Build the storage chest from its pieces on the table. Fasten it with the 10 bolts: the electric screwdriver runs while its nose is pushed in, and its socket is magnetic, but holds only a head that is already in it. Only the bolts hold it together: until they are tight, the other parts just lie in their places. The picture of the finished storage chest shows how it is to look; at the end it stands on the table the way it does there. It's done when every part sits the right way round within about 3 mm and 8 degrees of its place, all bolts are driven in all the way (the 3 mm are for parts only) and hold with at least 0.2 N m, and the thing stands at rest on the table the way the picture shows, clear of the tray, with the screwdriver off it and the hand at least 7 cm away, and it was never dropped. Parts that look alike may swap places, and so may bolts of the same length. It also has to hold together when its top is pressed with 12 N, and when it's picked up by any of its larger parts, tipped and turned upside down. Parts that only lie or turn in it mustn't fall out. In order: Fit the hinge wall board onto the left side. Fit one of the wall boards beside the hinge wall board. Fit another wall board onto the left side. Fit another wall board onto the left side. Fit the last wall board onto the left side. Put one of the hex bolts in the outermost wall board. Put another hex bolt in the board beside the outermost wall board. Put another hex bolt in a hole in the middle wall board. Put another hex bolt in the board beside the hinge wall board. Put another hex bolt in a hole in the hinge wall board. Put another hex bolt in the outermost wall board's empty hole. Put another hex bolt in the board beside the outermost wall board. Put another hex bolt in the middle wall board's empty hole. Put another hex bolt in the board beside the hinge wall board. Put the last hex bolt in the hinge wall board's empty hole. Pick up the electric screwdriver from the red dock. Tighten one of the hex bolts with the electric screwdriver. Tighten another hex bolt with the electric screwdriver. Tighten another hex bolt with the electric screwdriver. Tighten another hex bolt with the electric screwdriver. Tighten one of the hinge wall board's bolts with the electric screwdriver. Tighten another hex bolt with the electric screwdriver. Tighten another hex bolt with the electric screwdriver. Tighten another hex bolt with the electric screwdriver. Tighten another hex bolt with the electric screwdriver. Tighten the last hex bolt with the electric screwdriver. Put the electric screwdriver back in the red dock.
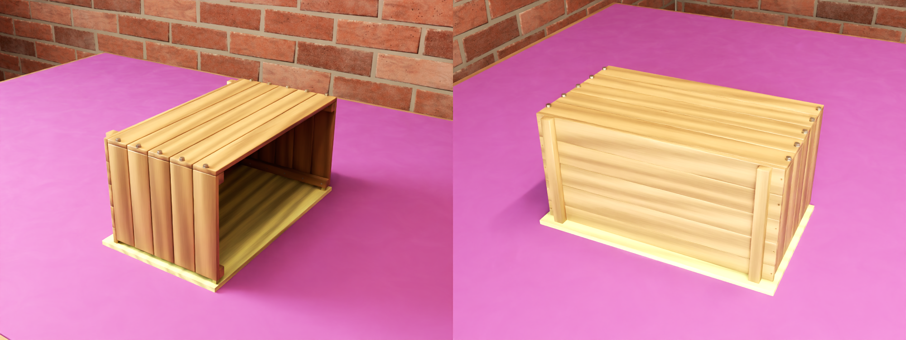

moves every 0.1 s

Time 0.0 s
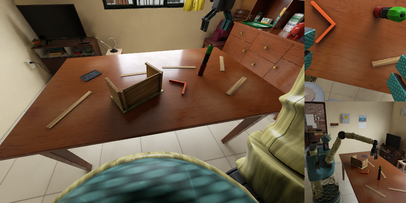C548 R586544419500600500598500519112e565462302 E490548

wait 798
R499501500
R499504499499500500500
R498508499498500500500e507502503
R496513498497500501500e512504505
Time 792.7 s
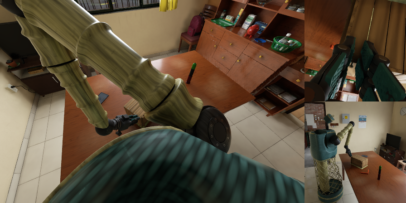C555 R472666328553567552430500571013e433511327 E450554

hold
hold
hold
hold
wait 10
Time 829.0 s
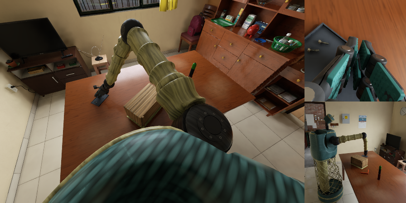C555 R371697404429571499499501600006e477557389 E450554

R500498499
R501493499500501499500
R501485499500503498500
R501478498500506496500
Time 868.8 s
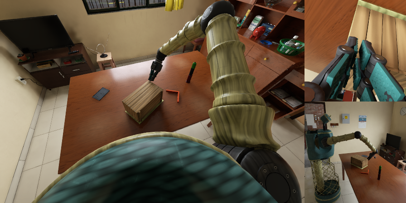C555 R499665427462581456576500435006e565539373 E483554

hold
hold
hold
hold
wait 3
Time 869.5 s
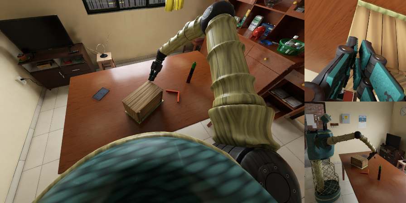C555 R499665427462581456576500435006e565539373 E483554

hold
hold
hold
hold
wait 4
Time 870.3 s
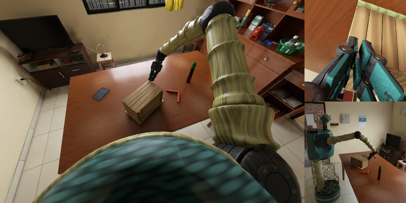C555 R499665427462581456576500435006e565539373 E483554

hold
hold
hold
hold
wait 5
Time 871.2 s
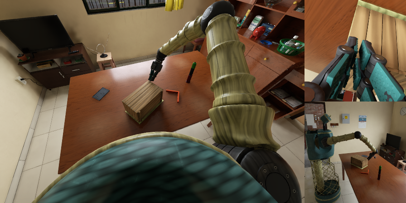C555 R499665427462581456576500435006e565539373 E483554

hold
R500501500
hold
R499501499
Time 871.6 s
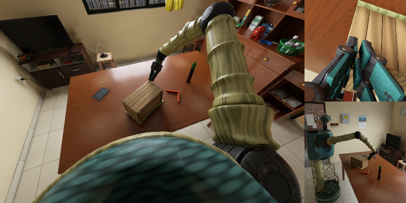C555 R499665428462581456576500435006e565539373 E483554

R499501499
R499501499
R499501499500500500506
hold
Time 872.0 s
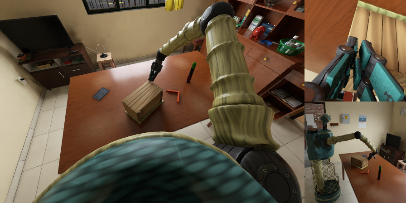C555 R499666427462581456576500435012e565539373 E483554

hold
hold
hold
hold
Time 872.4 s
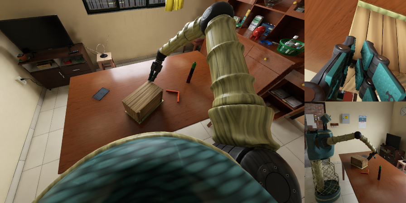C555 R499666427461581456576500435012e565539373 E483554

hold
R499500500
hold
hold
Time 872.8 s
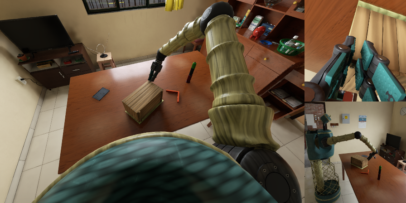C555 R499666428462581456576500435012e565540373 E483554

hold
hold
hold
hold
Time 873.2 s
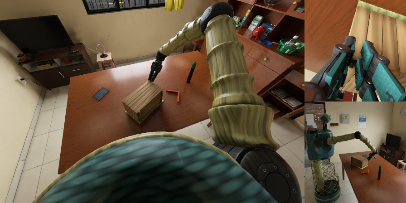C555 R499666428462581456576500435012e565540373 E483554

hold
hold
hold
hold
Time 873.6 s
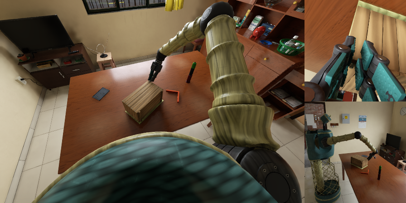C555 R499666428462581456576500435012e565540373 E483554

hold
hold
hold
hold
hold
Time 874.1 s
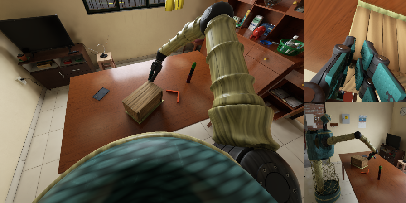C555 R499666428462581456576500435012e565540373 E483554

hold
hold
hold
hold
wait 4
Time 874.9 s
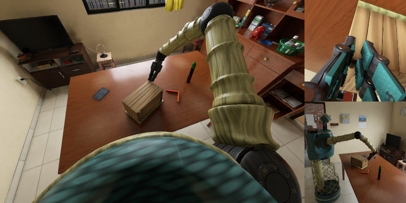C555 R499666428462581456576500435012e565540373 E483554

hold
hold
hold
hold
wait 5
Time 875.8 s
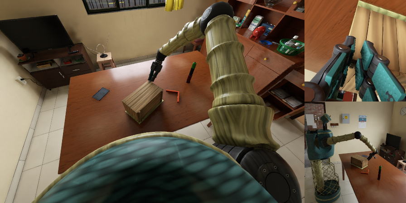C555 R499666428462581456576500435012e565540373 E483554

hold
hold
hold
hold
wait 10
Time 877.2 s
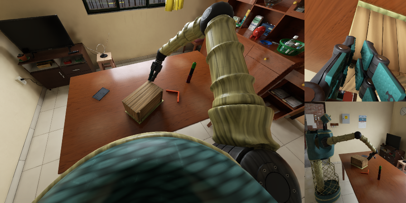C555 R499666428462581456576500435012e565540373 E483554

hold
hold
hold
hold
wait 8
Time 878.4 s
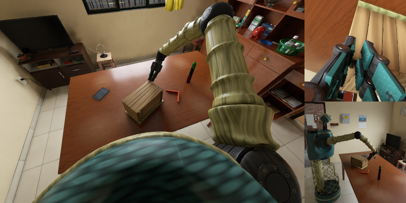C555 R499666428462581456576500435012e565540373 E483554

hold
hold
hold
hold
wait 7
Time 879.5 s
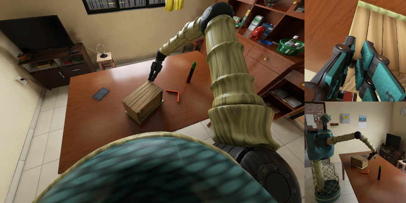C555 R499666428462581456576500435012e565540373 E483554

hold
hold
hold
hold
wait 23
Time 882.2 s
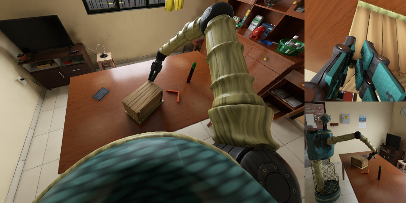C555 R499666428462581456576500435012e565540373 E483554

hold
hold
hold
hold
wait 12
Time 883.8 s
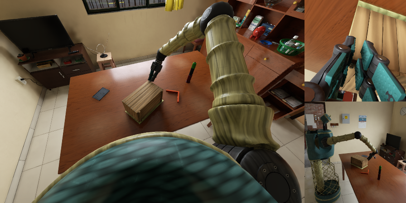C555 R499666428462581456576500435012e565540373 E483554

hold
hold
hold
hold
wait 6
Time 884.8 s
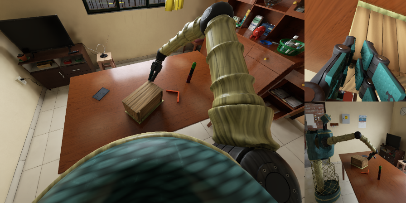C555 R499666428462581456576500435012e565540373 E483554

hold
hold
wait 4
R500496500
R499491501501499499500
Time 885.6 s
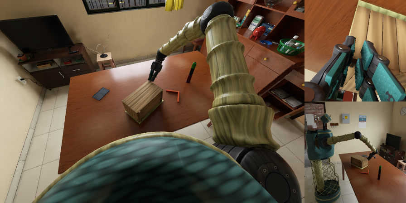C555 R499665427462581456576500435012e565539373 E483554

R495483501502498498500
R488476501504497497500e490480494
R478472498506495495500
R468470495508493493500
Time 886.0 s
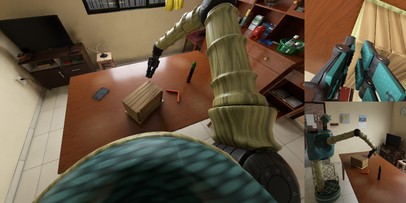C555 R492654427469586460579501439012e560530371 E483554

R459472495510492492500
R453478496510492492500
R449484496511492493500e451480488
R449489496511492493500
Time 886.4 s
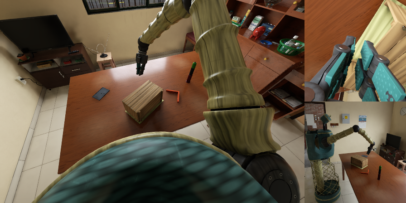C555 R475646426481593470585500448012e540519365 E483554

R450492494511492494500
R448492493512493494500
R446493492512493494500
R444495491512492494500
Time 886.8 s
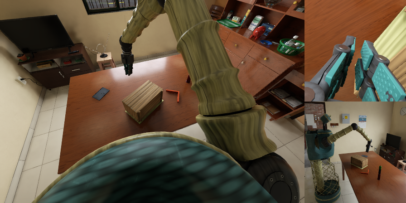C555 R449643423494599487591500460012e517513358 E483554

R444497492512492495500e448497477
R446498492513492496500
R447498491513492496500
R446499491513492496500e453504475
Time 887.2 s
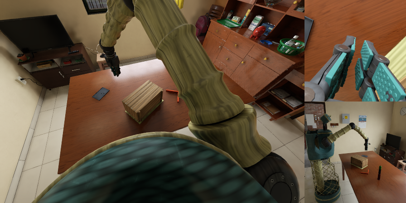C555 R426642419501600505596500471012e494513347 E483554

R446501491513492496500e465510483
R447504492513492497500e473514490
R449507491513492498500e476517492
R450508489514492498500e476518492
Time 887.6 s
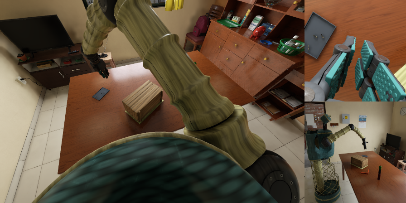C555 R403644415504597524598500483012e481519341 E483554

R450514488514492498500e475523493
R451519490514492499500e475528494
R455527492514491499500e475533495
R460532493514491500500e481538500
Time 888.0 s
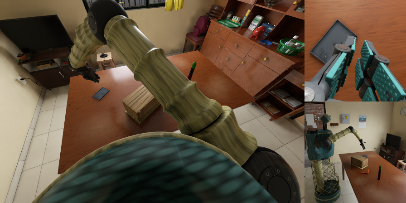C555 R383653410503590543600499495012e470531338 E483554

R466537493514492500500e488543507
R472543492514492501500e493548510
R477545493514491501500e496548510
R482545493514492501500e497548509
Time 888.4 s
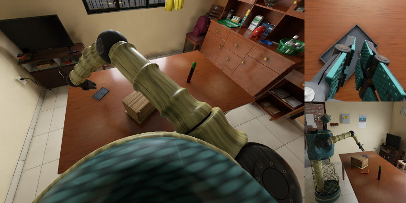C555 R371671407496580560600499507012e466552342 E483554

R487538495512493502500e498542506
R491535496509494502500e499539504
R495527497507496501500e500531503
R497517499505498501500
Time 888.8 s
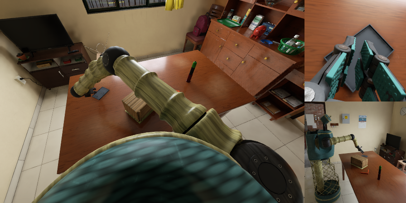C555 R367682405490572569599500514012e465566343 E483554

R499511499e502513503
R500507498501499500500
Re504506504
hold
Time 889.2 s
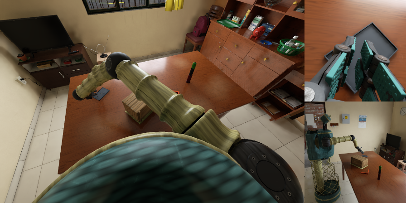C555 R367686405490571570599500515012e466572344 E483554

hold
R500497501
hold
hold
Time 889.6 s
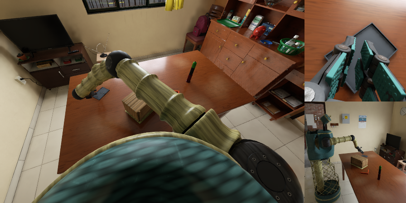C555 R367685405489571570599500515012e466571345 E483554

hold
hold
hold
R500500500
hold
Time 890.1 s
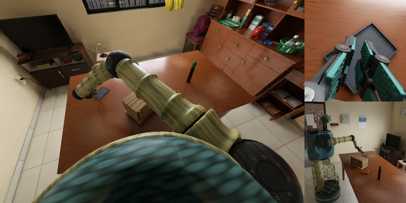C555 R367685405489571570599500515012e466571345 E483554

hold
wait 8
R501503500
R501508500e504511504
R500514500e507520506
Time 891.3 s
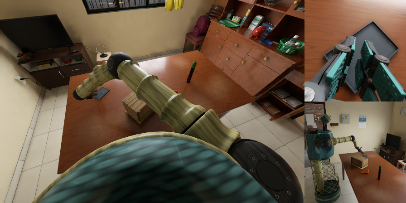C555 R367687405489571569599500515012e467573345 E483554

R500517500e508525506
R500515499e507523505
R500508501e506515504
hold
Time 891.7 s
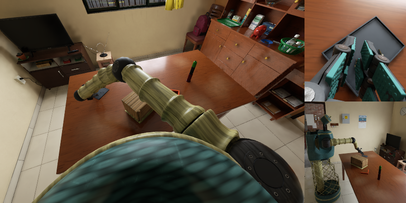C555 R367690405490571570599500515012e470580347 E484554

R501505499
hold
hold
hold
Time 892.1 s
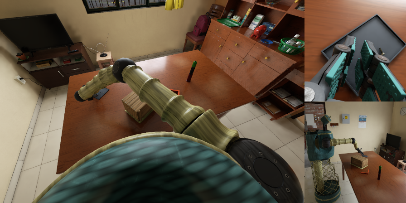C555 R367691405489571570599500515012e470581348 E483554

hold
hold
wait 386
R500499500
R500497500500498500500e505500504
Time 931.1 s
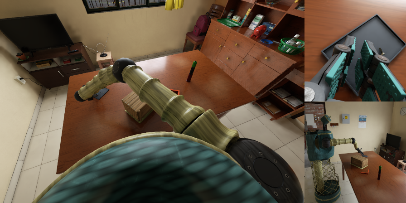C555 R367691405489571570599500515012e470581348 E483554

R502495502500496500500e511499509
R505494503500494500500e516496513
R507494504500491500500
R509493506500488500500e522487516
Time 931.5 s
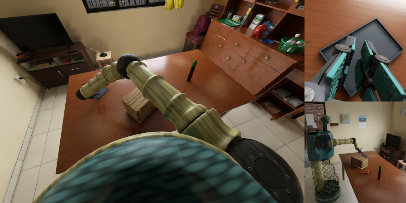C555 R369687406483571568597500524012e476577352 E483554

R509495507500487500500
R508503505500488501500
R506508504500490500500
R504508504499493500500
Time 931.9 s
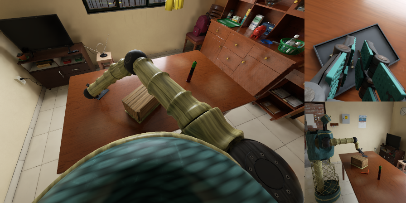C555 R372690409473571565592500539012e483577358 E483554

R503507502499496500500
R502505500
R500503500
hold
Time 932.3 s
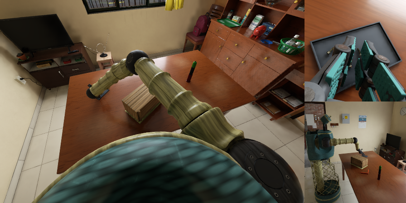C555 R373693410469571563590500544012e484578358 E483554

hold
hold
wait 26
R500501501
R499502502
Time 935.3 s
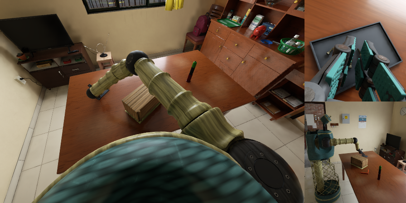C555 R373693410469571563590500544012e484578358 E483554

R498503503
R499504503
R500504502501499501500
R500504500
